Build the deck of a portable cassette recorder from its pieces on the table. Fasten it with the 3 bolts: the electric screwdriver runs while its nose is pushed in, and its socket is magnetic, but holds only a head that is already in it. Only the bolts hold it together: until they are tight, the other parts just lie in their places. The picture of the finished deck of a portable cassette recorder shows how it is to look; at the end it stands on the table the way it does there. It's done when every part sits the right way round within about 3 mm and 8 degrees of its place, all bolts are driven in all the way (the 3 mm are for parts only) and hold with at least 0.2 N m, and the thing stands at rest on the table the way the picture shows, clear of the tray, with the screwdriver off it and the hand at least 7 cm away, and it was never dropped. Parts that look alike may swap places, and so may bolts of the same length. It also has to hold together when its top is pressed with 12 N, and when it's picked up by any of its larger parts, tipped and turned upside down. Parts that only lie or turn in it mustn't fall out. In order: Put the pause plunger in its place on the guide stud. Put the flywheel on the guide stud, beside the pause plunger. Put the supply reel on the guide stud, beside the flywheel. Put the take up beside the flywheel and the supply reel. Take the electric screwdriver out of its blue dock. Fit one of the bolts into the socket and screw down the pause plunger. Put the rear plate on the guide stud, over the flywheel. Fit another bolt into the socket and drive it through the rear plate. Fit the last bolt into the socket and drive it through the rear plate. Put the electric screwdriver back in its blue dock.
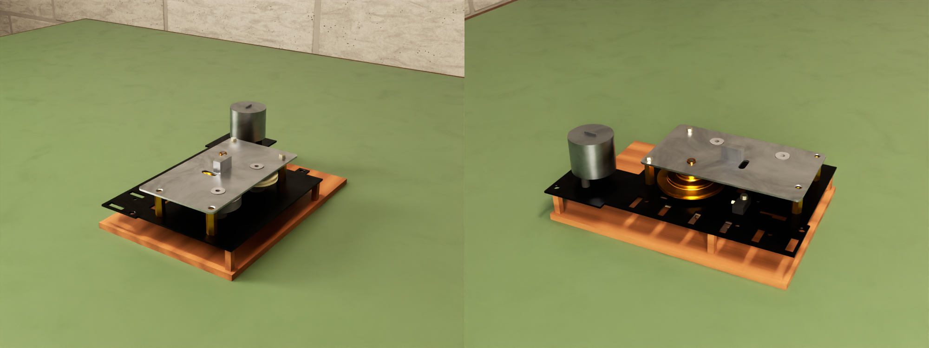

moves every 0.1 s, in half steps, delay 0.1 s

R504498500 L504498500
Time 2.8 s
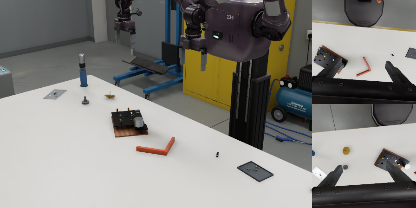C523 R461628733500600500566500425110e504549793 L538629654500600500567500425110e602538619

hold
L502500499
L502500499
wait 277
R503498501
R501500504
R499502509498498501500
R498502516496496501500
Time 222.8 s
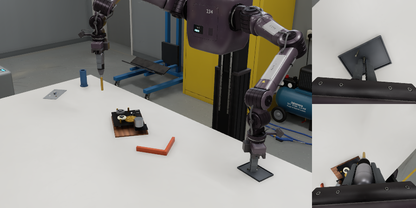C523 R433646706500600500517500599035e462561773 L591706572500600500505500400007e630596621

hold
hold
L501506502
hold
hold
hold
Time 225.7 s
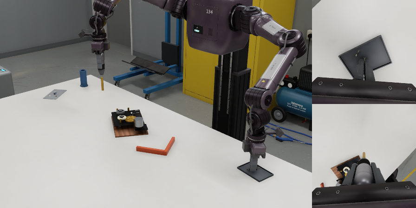C523 R434645704502600501517499599035e462559771 L591705572500600500504500400002e631595621

R557492465501500487500 L499444509498504501500
R573492457502500482500e510494447 L488442520499514503500
R581496450503500480500e517488438 L476450533498526507500
R583496447502500478500 L458464548497540514500
R582496445502500478500 L446478561496552517500
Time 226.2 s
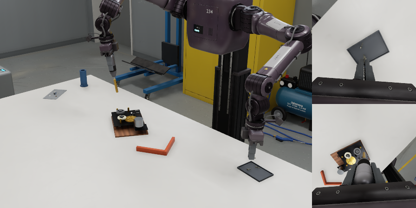C523 R455644690520598503516494599035e465558758 L585691578494600499485498401002e640591625

R582496445502500478500e519500439 L437488571492560518500
R580498446500500478500 L434494574488564520500
R577498449501500480500 L438496577486564520500
R570498454502500482500e520516445 L437494576484562519500
R559496463501500485500 L432494575481562518500
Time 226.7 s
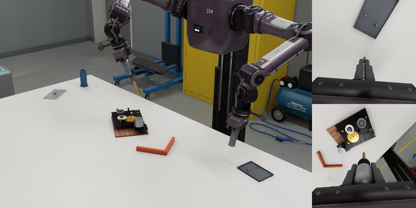C523 R475644676537593505514489598035e469560744 L570689596477597497438483424002e647590628

R543496473502500489500 L431494576479562519500
R525496486502500493500 L429494577476560520500
R511496496499500496500 L431494576473560519500
L432492575472560517500
L435492576470558516500
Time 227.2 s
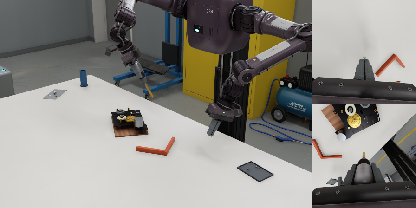C523 R483644669544590506513487598035e471562739 L550688616458591495412458477002e646591628

L435492576466556517500
L437492576464554518500
L438492577461554517500e463512482
L438494577459554516500
L435494576459552516500
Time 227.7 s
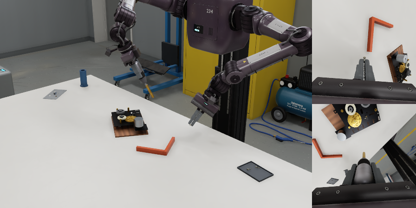C523 R483644669544590506513487598035e471561739 L532686637441581493424448540002e637595624

L435494576457550516500e441530480
L436492574453548516500
L436490574453546516500
L436492578450544515500
L439494577450540515500e406538495
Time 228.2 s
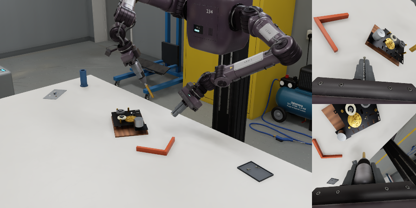C523 R483644670544590506513487598035e471562739 L514685657426567491461468586002e618605620

L448496567456534513500
L458494552461528511500
L473494536473520508500
L485494523484510504500
R503496503 L495498510
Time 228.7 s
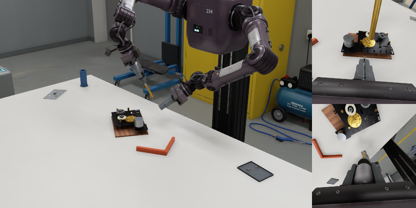C523 R483644670544590506513487598035e471562739 L502684672418557490487498599002e602612621

L501500504498502501500
hold
L501498502
hold
hold
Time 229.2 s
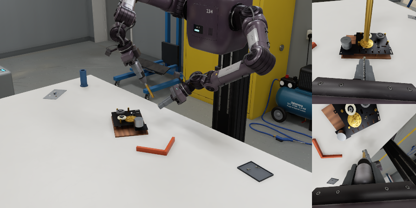C523 R483644670544590506513487598035e471562739 L502684672418556491488500599002e601612621

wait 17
L501496502499500503500
L496490501500500511500
L490480502499500520500e503520507
L485470499497500525500e509530512
L484466498495500526500
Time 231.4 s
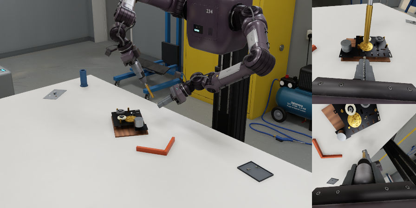C523 R483644670544590506513487598035e471562739 L500681672413548490489499599002e602615623

L489474498496500519500
L494486500
hold
hold
L501498504
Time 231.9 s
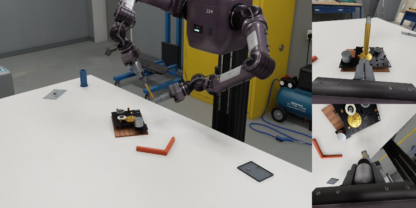C523 R483644670544590506513487598035e471562739 L498676671408538490489500599002e602617623

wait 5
L501496502
L499494503
L499494503
L499494503
L498496501
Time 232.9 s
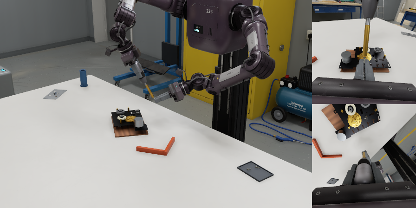C523 R483644670544590506513487598035e471562739 L497675672408538490489500599002e602616623

L496498501
hold
L497498503
L499498503501500491500
L503498503503500480500
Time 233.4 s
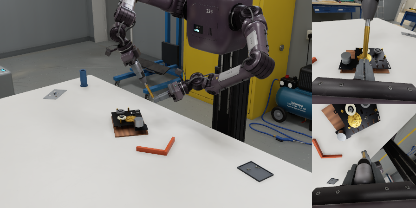C523 R483644670544590506513487598035e471562739 L496675672409541490489500599002e602616623

L506496504503500475500
L506494504503500475500
R501498504491482499500 L505494502502500482500
R501498504480460497500
R501498504475450497500
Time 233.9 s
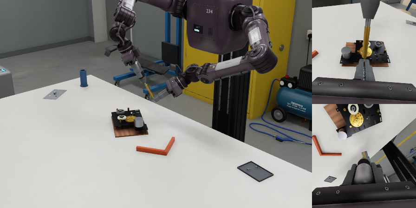C523 R483644670544589505499495600035e471561740 L497675672418556491488499599002e603609620

R501498504473448497500
R503498503473448497500 L501496502
R503498503473448497500
R501498504473448497500 L499496503
R501498504475448497500
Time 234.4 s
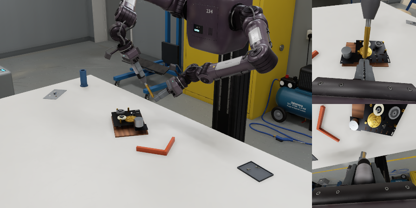C523 R483644670544590505450519585035e473557740 L497674672418556491488499599001e603609620

R501498504474448495500
R503498503473448496500
R503498503473448496500
R501496502475450497500
R501496502484466498500
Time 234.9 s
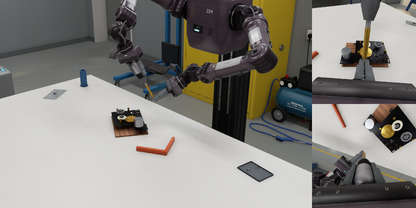C523 R483644670544590506418537544035e475553740 L497674672418556491488499599001e603609620

R501496502493488498500 L503502501
hold
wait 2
R501496502
hold
hold
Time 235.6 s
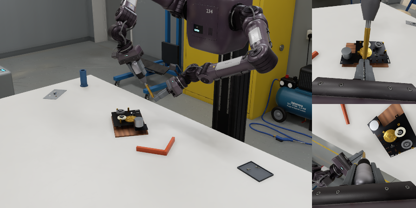C523 R483644670544590506416539538035e475552740 L497674671417556491488499599002e603609620

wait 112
L501502504499500498514
L501502504499500498510
hold
hold
hold
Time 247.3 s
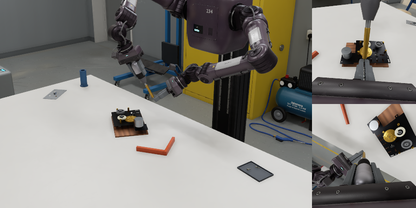C523 R483644670544590505416539538035e475552740 L497675672418556491488500599011e603609620

hold
hold
R501496504 L508496503
R500492504 L517494504
R498490505499500503500 L531490503
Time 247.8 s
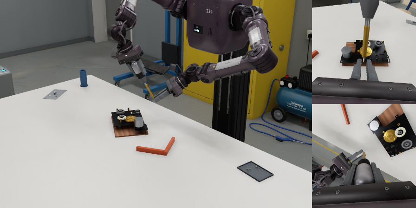C523 R482643670544590505416539538035e475552740 L499674672418556491488500599012e604609620

R495490510498502505500 L541486501
R491494521495504515500 L549478494
R485500534491508527500 L554472484
R483508550483512539500e471490580 L550470474
R479516564478514549500e466500595 L542470471
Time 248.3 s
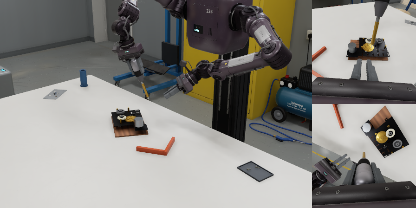C523 R479644677524597496412524541035e471548753 L512668668418556491488500599012e620603620

R476524567477514547500 L529476476
R478530560481514539500e474520568 L520484484
R484538547485510529500
R489542534492506518500 L501498497
R495534521497502510500
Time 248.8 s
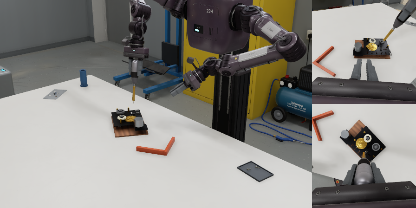C523 R474654691490597479413501549034e465552770 L516664664418556491489500599012e629599621

R500522511
hold
R503500503
hold
hold
hold
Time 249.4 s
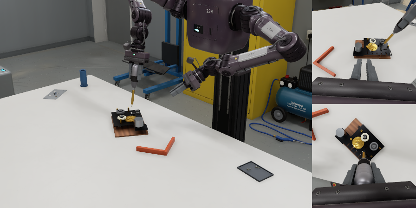C523 R474657692488597479413500549034e464554770 L516664663418556491488500599012e629599621

hold
hold
hold
hold
hold
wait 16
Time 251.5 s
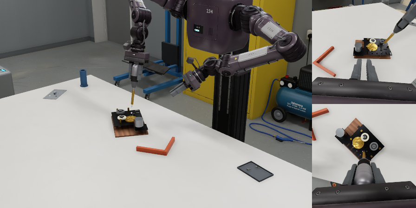C523 R474657692488597479413500549034e464554770 L516664663418556491488500599012e629599621

hold
hold
hold
hold
hold
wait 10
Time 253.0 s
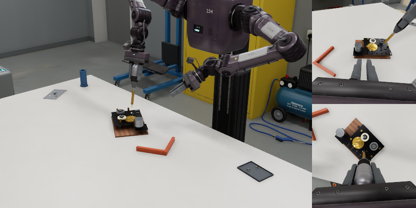C523 R474657692488597479413500549034e464554770 L516664663418556491488500599012e629599621

hold
hold
R501500502
R501510502e493516498
R498520501
R497526499e485536495
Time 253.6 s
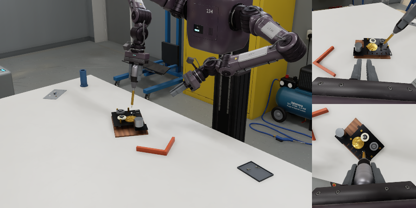C523 R474660692488597479413500549034e463557770 L516664663418556491488500599012e629599621

R500526500e483542496
R501520502
R501514502e493522498
R503508501498500501500
hold
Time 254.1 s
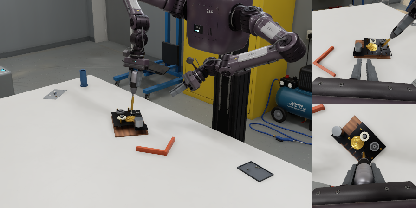C523 R473665692488597479413500549034e460564769 L516664663418556491488500599012e630599621

R503498501
hold
R501498502
hold
hold
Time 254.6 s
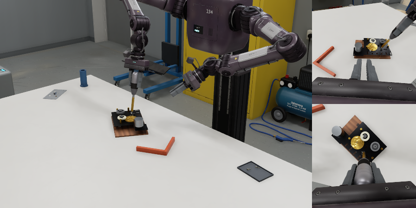C523 R473666692488597479413500549034e460564769 L516664663418556491488500599012e630599621

hold
R499496498504500499500
R495496491510500494500
R492494484516500492500
R490494480518500491500
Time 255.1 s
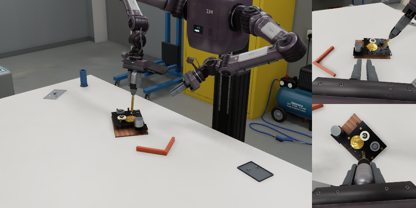C523 R472666690492599486413500549034e461564764 L516664663418556491488500599012e629599621

R491496482516500492500
R492496486512500493500
R493496488510500494500
R495498491509500495500
R499500496
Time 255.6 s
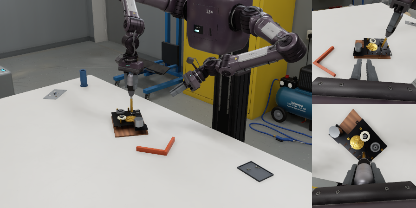C523 R470665685499600499413500549034e464564753 L516664663418556491488500599012e630599621

R500500500502500499500
hold
hold
hold
hold
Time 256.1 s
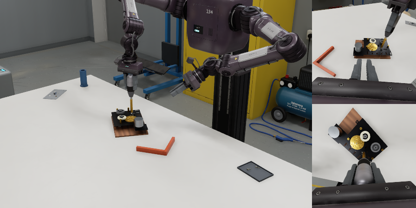C523 R470666685500600500413500549034e464564752 L516664663418556491488500599012e630599621

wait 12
R501498504
R501500504
R501500502
R499498498
hold
R501498502
